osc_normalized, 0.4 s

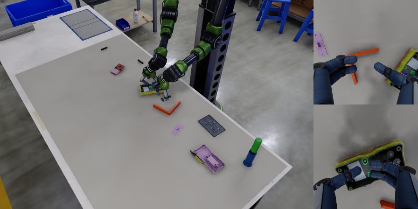R 486 41 799, -8 -3 -100, -73 68 4, 16, tips 0 -18 130, 12 15 130, -12 15 130. L 544 235 866, 18 3 -98, -1 -100 -3, 34, tips 0 26 130, 12 -25 130, -12 -25 131. Base. Camera 1230 1131 1995, -41 -56 -73, -81 59 0

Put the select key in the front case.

[0.000, -0.001, 0.019, 0.000, 0.000, 0.000, 0.74, 0.000, -0.007, 0.007, 0.000, 0.011, 0.010, 0.000, 0.010, 0.010, 0.000, 0.000, 0.000, 0.000, 0.000, 0.000, 0.46, 0.000, 0.000, 0.000, 0.000, 0.000, 0.000, 0.000, 0.000, 0.000, 0.000, 0.000, 0.000]
